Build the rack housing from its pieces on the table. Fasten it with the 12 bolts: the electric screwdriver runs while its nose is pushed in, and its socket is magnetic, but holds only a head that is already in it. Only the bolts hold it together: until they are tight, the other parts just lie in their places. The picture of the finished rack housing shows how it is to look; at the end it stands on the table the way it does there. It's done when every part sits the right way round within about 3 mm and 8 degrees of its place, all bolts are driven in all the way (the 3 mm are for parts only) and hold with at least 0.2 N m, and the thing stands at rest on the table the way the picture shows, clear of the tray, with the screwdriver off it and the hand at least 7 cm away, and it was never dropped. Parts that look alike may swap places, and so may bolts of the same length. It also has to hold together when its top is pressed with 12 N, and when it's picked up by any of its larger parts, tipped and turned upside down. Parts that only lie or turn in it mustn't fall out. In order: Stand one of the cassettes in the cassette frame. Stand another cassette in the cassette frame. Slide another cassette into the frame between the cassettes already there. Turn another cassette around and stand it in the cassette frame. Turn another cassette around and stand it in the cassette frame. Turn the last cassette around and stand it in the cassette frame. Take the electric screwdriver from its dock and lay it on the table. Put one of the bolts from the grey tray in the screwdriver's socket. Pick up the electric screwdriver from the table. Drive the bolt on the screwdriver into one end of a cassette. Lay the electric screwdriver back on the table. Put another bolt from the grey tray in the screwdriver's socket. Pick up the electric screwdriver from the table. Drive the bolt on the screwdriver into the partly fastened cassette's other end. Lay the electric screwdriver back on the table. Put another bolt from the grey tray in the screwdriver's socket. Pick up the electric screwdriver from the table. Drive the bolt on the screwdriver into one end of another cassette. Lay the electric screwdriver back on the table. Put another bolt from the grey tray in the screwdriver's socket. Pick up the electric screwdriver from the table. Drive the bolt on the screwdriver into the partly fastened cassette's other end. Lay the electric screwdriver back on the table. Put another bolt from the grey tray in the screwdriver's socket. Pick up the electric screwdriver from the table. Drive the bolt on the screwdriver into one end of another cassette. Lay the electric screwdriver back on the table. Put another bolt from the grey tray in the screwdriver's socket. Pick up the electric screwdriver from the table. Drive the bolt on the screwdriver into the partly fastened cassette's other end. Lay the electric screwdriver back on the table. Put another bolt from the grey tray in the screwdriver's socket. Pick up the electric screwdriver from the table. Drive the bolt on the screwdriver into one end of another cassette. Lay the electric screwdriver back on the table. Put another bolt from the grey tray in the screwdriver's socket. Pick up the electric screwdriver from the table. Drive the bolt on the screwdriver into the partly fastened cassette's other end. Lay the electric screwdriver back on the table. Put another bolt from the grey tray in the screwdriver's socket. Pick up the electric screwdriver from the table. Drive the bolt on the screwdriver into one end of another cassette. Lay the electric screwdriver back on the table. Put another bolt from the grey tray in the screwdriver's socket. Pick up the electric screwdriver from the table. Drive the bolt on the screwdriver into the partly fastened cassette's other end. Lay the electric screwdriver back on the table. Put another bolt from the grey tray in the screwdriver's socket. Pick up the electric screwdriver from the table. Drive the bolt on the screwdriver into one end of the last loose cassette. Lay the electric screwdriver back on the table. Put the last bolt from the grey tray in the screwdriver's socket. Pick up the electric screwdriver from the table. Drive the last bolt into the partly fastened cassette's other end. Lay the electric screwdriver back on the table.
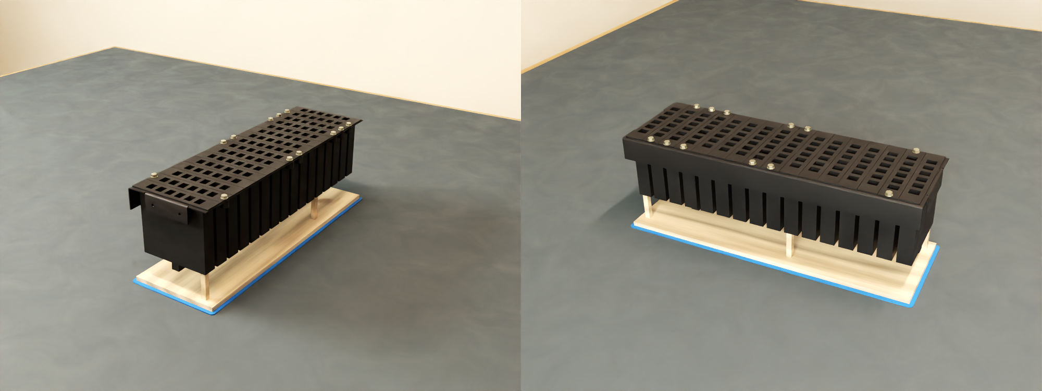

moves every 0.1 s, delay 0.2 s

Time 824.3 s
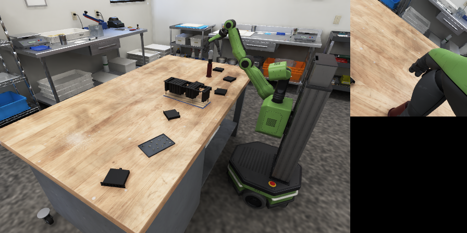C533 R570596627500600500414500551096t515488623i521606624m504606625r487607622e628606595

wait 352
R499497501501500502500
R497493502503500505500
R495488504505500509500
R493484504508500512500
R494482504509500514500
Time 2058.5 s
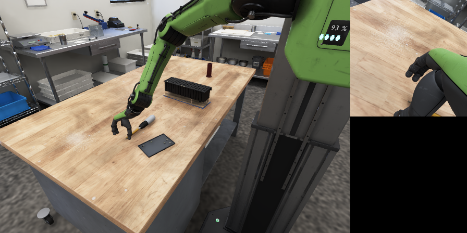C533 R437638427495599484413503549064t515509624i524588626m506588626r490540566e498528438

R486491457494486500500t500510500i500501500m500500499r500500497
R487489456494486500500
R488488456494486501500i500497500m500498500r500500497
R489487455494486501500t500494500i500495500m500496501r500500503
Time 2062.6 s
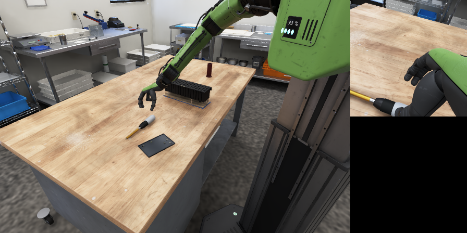C533 R462625470482593467417504555052t515514624i524580626m506580626r490540566e541527476

hold
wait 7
R501506501500500502500
R502519502501500504500
R502525500501500505500
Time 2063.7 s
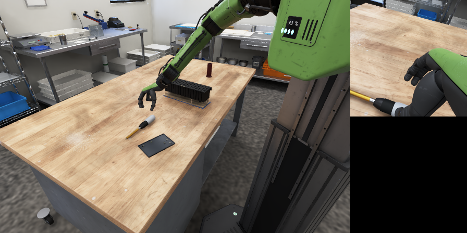C533 R462625470482593467416503555052t515514624i524580626m506580626r490540566e541527476

R502523497
R501515496500500502500
hold
hold
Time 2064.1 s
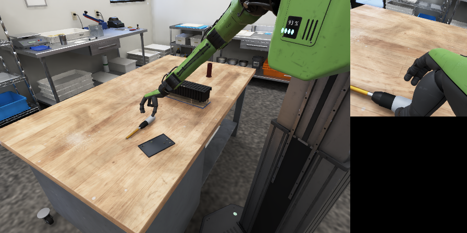C533 R463635470477592468417498555052t515514624i524580626m506580626r490540566e547540471

hold
hold
R500500500
hold
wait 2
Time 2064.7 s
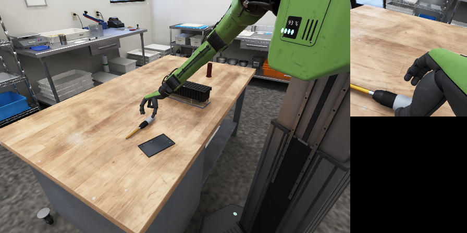C533 R463636470476592467416498555052t515514624i524580626m506580626r490540566e547542470

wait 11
R500502500
R500507501501500501500
R500513501
R500517500500501502500
R500517499500501502500
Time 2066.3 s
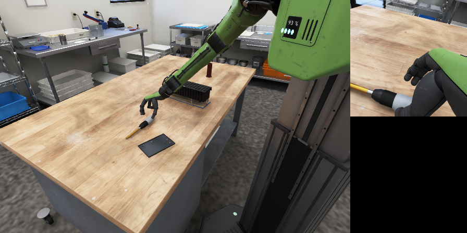C533 R463638470476592468417497555052t515514624i524580626m506580626r490540566e548543469

R500516498
R500513498501500501500
R500509499
R500505500
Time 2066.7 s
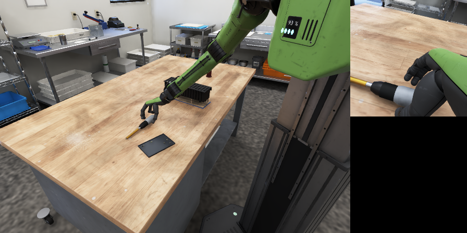C533 R463645470473591469417495556052t515514624i524580626m506580626r490540566e548551463

hold
R499501499
Rr500500501
hold
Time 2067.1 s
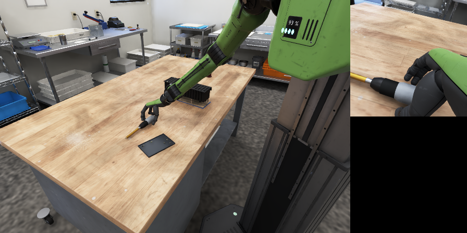C533 R463646470473591469417494556052t515514624i524580626m506580626r490540565e548554461

Rt500505500i500495500m500495500
hold
Ri500495500m500495500
Rt500504500i500494500m500494500
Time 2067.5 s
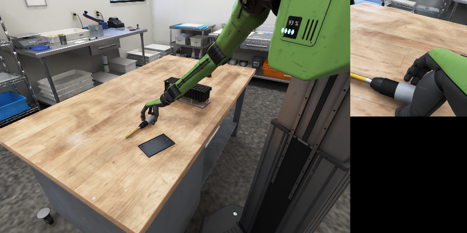C533 R463646470473591469417494556047t515516624i524578626m506578626r490540565e548554461

Rt500504500i500494500m500494500
Ri500494500m500494500
Rt499504500i500494500m500494500
Rt499504500i500499500m500494500
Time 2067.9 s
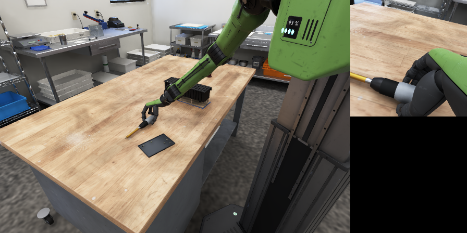C533 R463646470473591470417494556035t516521624i524571626m506570626r490540565e547554461

Rt500504500m500500499
Rt500502500i499495499m500497499
Rt500506499i499492499m500495498r500500499
Rt501510498i499491498m500493498r500500497
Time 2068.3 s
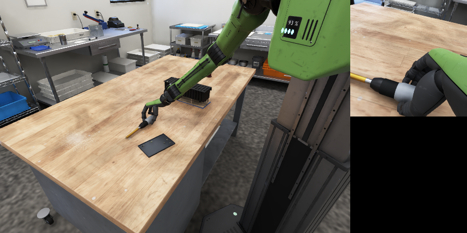C533 R462646470472591470417494556031t515523625i524570626m506568626r490540565e547554461

hold
Rr500500497
Ri499494499r500500497
hold
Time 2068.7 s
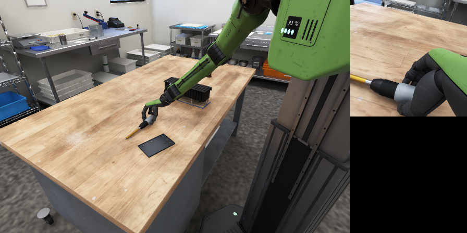C533 R462646470472591469417494556029t515523625i524567626m506566625r490540563e547554461

Rr500501497
Rt501511497
Rt502517495i499490497m499492497r500501498
Rt502520495i499488497m499491497r500501498
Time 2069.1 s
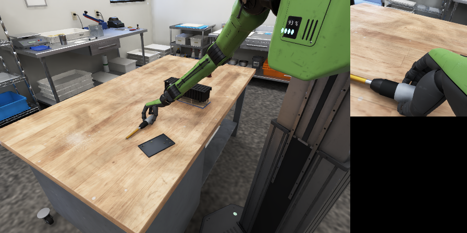C533 R462646470472591469417494556029t515523624i524568626m506567625r490541559e547554460

hold
Rr500501499
R501500499500500500500t502519495r500501499
hold
hold
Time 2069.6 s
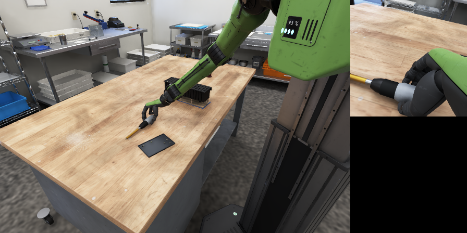C533 R462647470472591469417494556028t515524624i524568626m506566625r490542557e547554460

hold
hold
hold
hold
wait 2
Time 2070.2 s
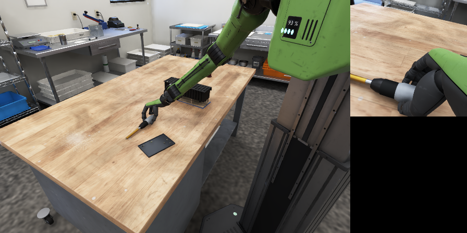C533 R462647470472591469417494556028t515524624i524568626m506566625r490543556e547554460

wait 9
Ri498488496
hold
Rm500491497
hold
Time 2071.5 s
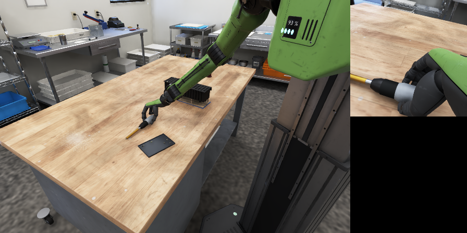C533 R462647470472591469417494556028t515524624i524568626m506566625r490543556e547554460

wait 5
Ri499488497
hold
R500496500
R500486501500500499500
R499475501500499498500
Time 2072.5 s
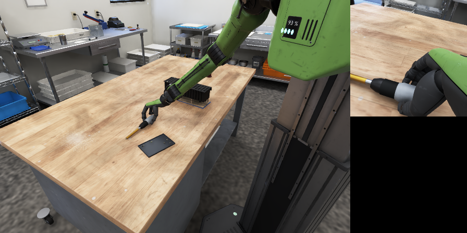C533 R462647470472591469417494556028t515524624i524568625m506566625r490543556e547554460

R497468500500496499500t503520494
R493469500501490500500
R487474502503484504500
R483479504505479508500
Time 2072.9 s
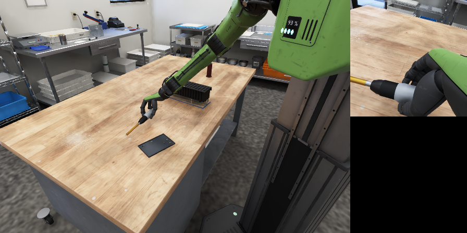C533 R461636470476592468415496552028t515524624i524567626m506566625r490543556e548545468

R482480505506478510500
R483478505507478511500
R485476504507479511500
R487475503508479512500
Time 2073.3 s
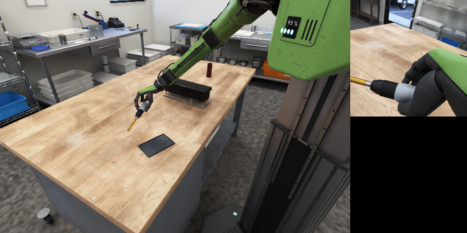C533 R454627472475592468404482523028t515524624i524567625m506566625r490543556e543539470

R489475503508480512500m500492498
R491475504508481513500
R493473505508481514500
R495472505508481514500
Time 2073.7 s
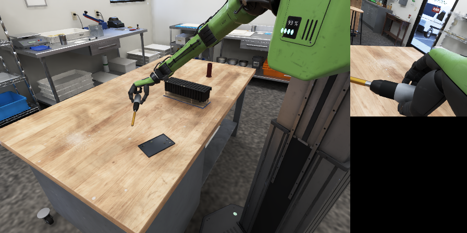C533 R449617474469591471407465490028t515524624i524567625m506566625r490543556e538537471

R496471505508482515500m499492497
R498471505508483516500
R500470505508483516500
R502469505508483516500
